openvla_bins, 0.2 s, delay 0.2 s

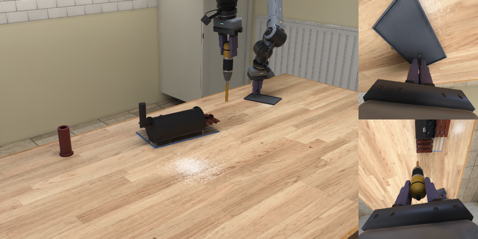R 177 -240 1494, 10 89 45, -64 -29 71, 35. L 358 -134 1950, -3 81 59, -98 9 -17, 8. Base. Camera 647, -1 -93 -38

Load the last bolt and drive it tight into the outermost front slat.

128 128 128 128 128 128 0 128 131 129 128 128 128 23 128 128 128
